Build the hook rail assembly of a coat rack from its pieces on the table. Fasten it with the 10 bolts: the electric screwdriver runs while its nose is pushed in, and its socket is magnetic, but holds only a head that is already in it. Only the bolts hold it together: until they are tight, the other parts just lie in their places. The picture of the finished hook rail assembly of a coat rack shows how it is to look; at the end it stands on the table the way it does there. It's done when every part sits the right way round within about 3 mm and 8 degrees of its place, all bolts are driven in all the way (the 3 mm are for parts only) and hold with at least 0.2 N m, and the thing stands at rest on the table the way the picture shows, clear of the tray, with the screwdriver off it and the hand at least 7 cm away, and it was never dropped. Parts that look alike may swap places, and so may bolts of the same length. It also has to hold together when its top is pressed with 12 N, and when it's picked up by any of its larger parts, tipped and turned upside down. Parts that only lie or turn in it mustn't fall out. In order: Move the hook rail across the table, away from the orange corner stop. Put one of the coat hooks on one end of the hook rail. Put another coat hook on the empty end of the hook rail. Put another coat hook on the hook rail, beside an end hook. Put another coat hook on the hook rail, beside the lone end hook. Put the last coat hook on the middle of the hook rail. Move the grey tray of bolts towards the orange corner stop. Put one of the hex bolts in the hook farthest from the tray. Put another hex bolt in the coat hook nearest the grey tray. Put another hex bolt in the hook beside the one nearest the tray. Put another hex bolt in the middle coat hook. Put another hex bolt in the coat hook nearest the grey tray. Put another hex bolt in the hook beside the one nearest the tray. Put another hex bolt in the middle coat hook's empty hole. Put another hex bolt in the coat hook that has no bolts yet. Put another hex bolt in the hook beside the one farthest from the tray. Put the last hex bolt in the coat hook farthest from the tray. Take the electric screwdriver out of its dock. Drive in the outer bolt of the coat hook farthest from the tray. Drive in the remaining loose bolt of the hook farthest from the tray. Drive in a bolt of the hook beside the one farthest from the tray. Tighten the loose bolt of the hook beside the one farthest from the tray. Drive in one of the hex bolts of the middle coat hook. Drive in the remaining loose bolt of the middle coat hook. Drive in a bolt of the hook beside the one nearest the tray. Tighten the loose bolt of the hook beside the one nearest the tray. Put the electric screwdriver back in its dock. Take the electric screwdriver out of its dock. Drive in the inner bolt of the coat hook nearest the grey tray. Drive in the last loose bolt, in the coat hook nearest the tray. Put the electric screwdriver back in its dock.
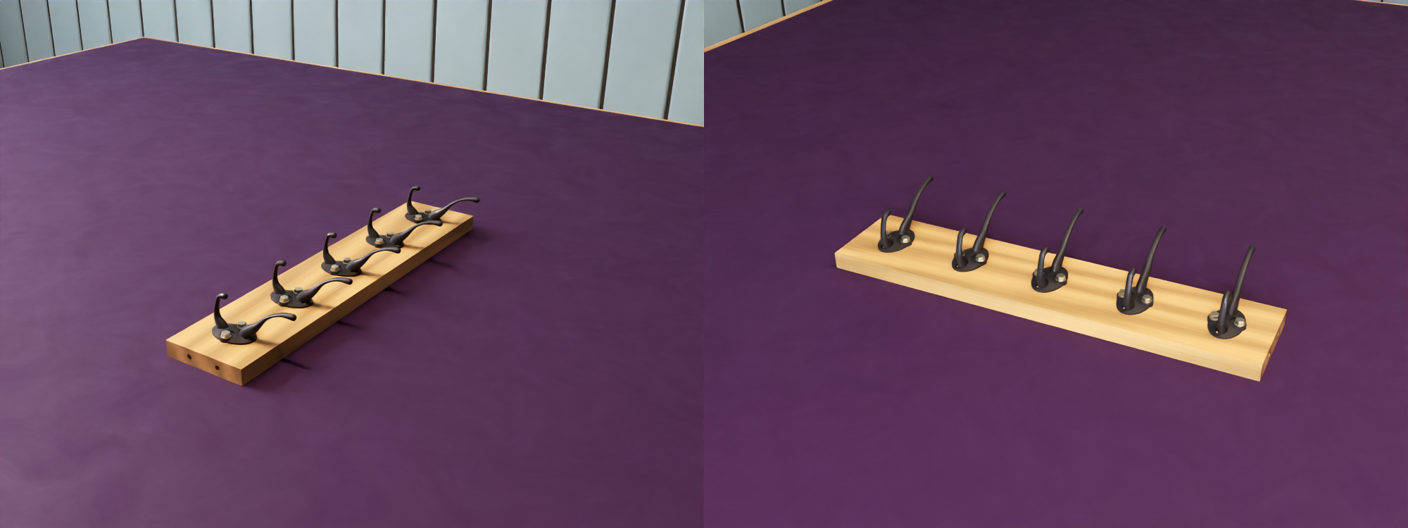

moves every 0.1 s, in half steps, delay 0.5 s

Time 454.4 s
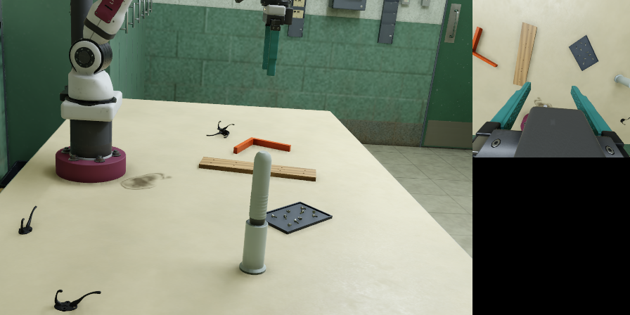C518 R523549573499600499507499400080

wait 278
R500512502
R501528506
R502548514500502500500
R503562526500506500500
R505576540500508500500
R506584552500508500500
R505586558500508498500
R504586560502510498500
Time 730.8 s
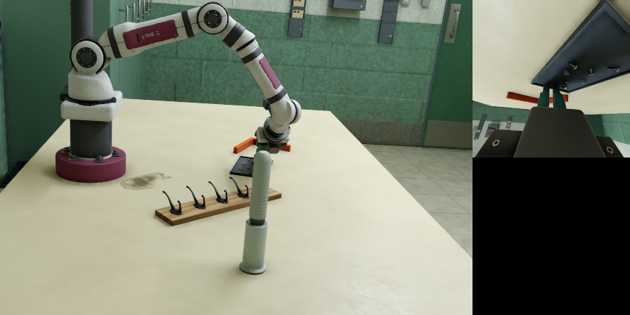C518 R526620625482570569403499475006

hold
hold
R498500500
R500488498
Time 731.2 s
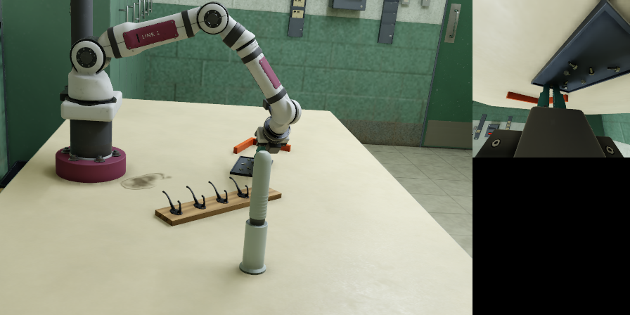C518 R526620625482570569403499475006

R501472496498502500500
R506462481490508503500
R509460463481514506500
R510466450475518509500
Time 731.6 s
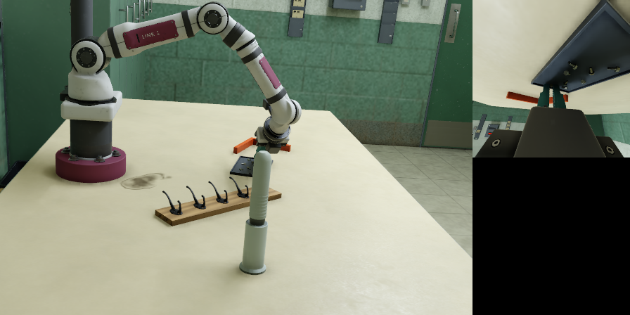C518 R526620625482570569403499475006

R508474449473520509500
R507480447471522510500
R505484447469522510500
R505486445469522510500
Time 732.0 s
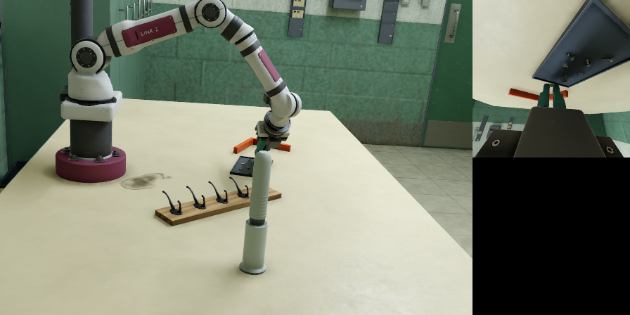C518 R527616623483572567403498478006

R503488443469522510500
R503490441469522510500
R500492439469522510500
R498494438469522510500
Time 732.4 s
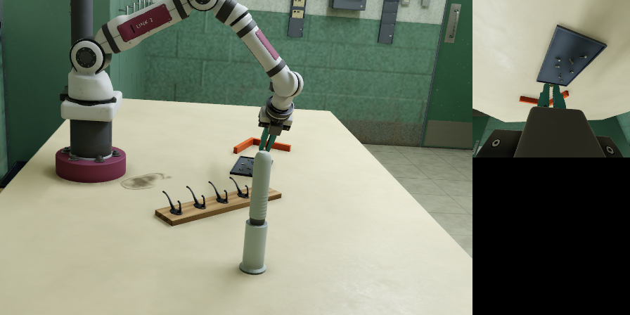C518 R528609612487583555401489494006

R498496436469522510500
R496496436469522510500
R492496438469522510500
R490498439469522510500
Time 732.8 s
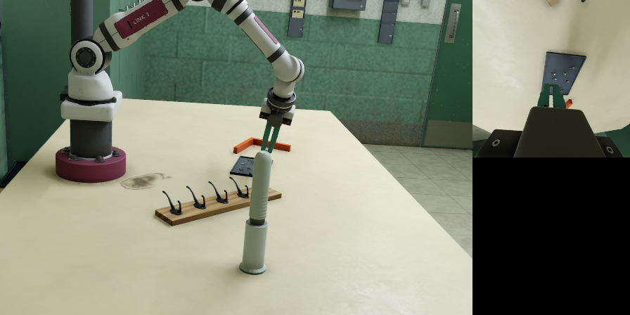C518 R529606600489592538402483513006

R488500439469522510500
R486504439469522510500
R485506441469522510500
R483506444469522512500
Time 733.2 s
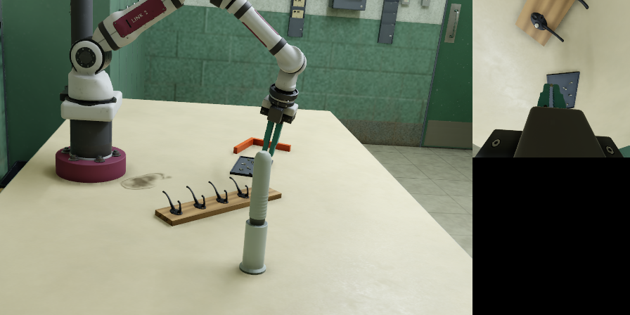C518 R528604587487597520407481532006

R481508446469522510500
R481512448469522510500
R480516452469522510500
R480522454471520510500
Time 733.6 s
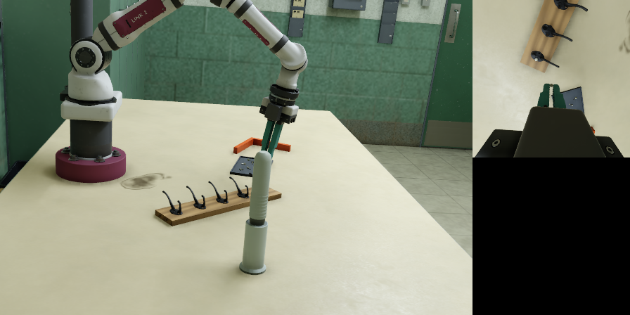C518 R525604575482598502415484550006

R478526454473518509500
R479532464483512506500
R485534478490506501500
R490528487496502500500
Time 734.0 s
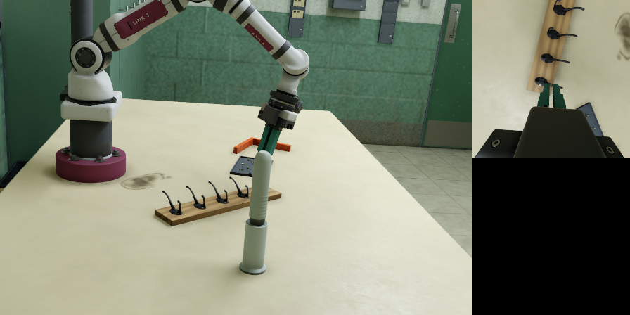C518 R521605564474595485426490566006

R493518495
R498510498
hold
R500500500
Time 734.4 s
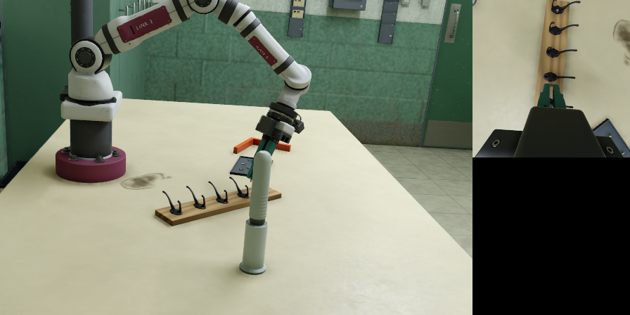C518 R517609556466590473435498576006

hold
hold
hold
hold
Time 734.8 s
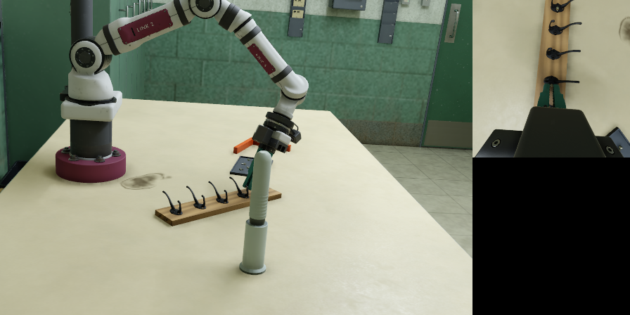C518 R515614553465589471436500577006

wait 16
R500502500
R498504498
R498506498
R498506498
hold
R500504498
hold
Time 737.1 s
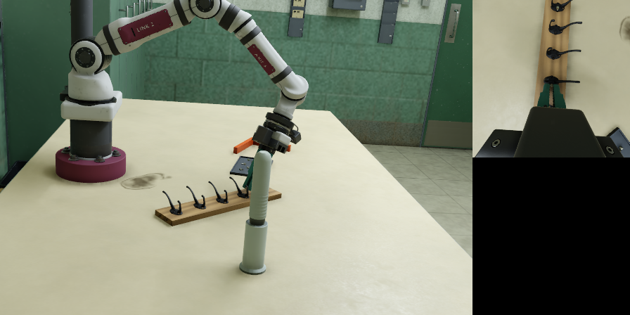C518 R515615553465589471436500577006

R500502498
R498502498
hold
hold
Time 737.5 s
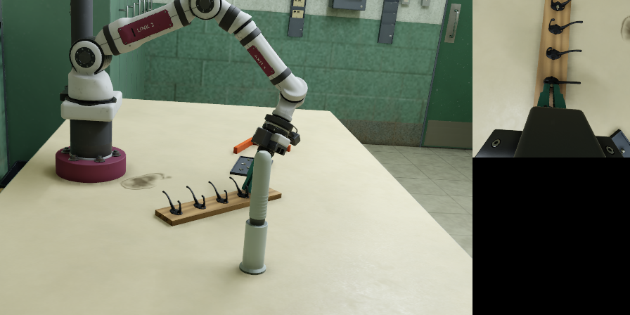C518 R515616553465589471436500577006

hold
R498502500
hold
R500502500
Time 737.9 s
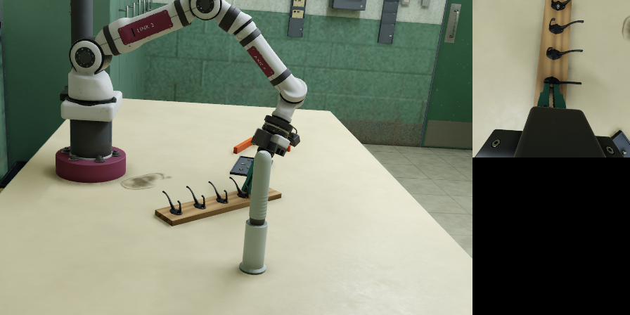C518 R515616553465589471436500577006

R500502500
hold
hold
hold
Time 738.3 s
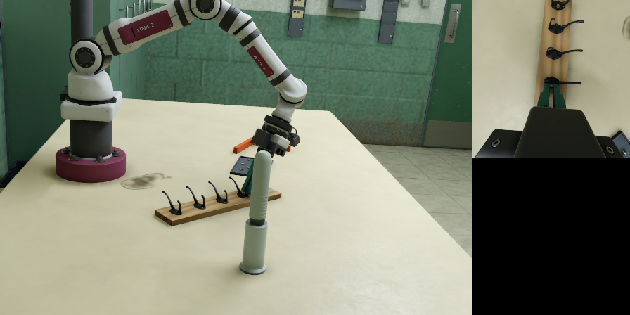C518 R515616553465589471436500577006

hold
hold
hold
hold
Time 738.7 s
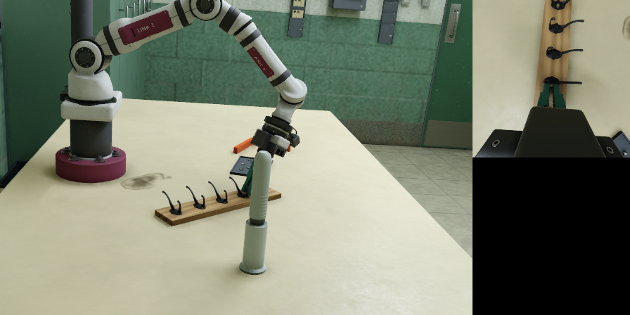C518 R515617553465589471436500577006

hold
hold
hold
hold
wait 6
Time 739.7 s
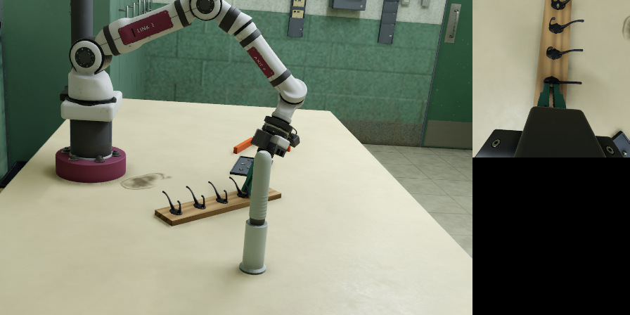C518 R515617553465589471436500577006

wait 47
R500500500500500500514
R500500500500500500505
hold
hold
hold
hold
R502494502
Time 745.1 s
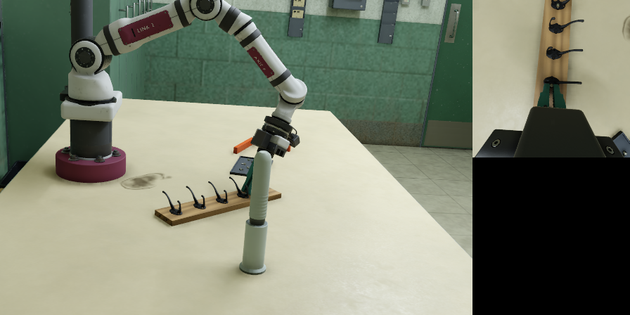C518 R515617553465589471436500577006

R507480505
R507470511502500498500
R500468518503500496500
R489472528507502491500
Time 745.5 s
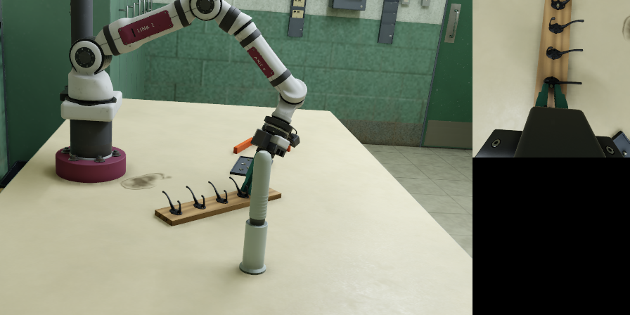C518 R515617553465589471436500577011

R479474541514504484500
R474478552521504477500
R477484555523506473500
R483490555525506471500
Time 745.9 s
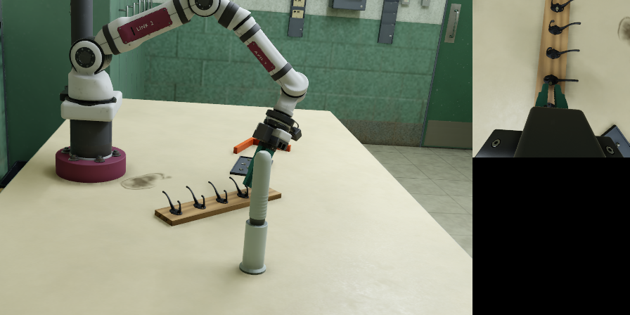C518 R516612554466590472436500577011

R486492552525506471500
R490494552525506473500
R493496553525506473500
R495500553525504471500
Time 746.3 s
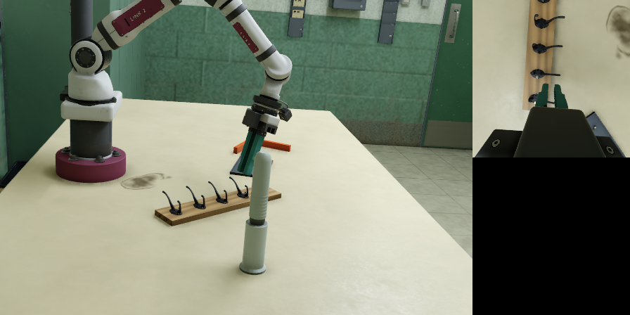C518 R511607563478596483437500578011

R494502551523504471500
R495504543521506473500
R496504535517504478500
R495504527512502482500
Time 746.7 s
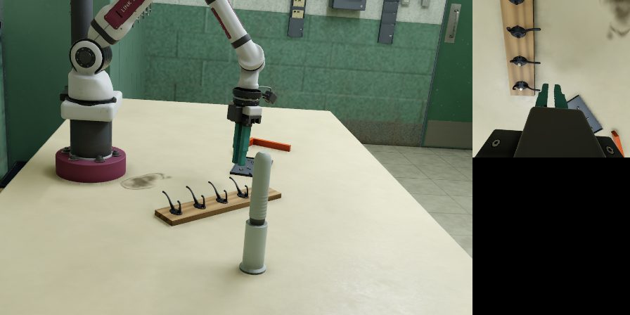C518 R508606574499600499440500580011

R497502523510502487500
R498502518509502489500
R498502516509502489500
R498504518509502489500
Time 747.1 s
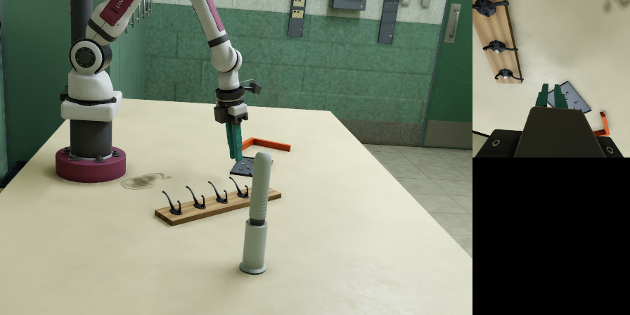C518 R507607584519597514443499582011

R500504518509502489500
R502504520508502487500
R505504524510502485500
R510508529514502480500
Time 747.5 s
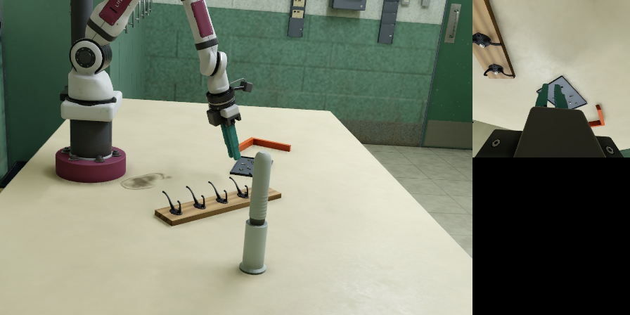C518 R506608589529594520444500583011

R519514536517504474500
R525518535515504474500
R526524529512504480500
R521524524508502487500
